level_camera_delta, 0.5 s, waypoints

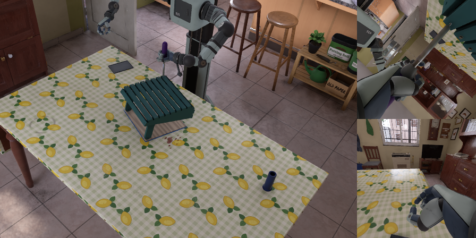R -388 1207 2025, 27 72 -64, -95 7 -32, 3, tips 15 28 90, 15 51 92, 5 37 62, -8 34 55. L -52 1137 1701, -98 9 -16, 15 -7 -99, 0, tips 30 -53 87, 17 -30 59, 5 -29 58, -8 -27 53. Base. Camera 1449, 5 69 73, 100 -7 0

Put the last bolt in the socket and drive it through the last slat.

R500500500500500500501t500500500i500499500m500499500r500500499 L500501500500500499500t499499499i501492490m499491492r500491490 B500500500
